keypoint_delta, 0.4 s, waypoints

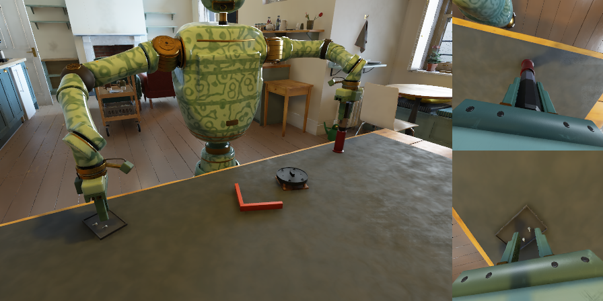R -338 439 565, 1 100 0, 35 0 -94, 31. L 511 327 1069, -1 100 0, 90 0 44, 32. Base. Camera 1252, 0 41 91, 100 1 0

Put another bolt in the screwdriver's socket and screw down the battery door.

R485516495508501501492501496 L500501500473499486530500514 B500499500
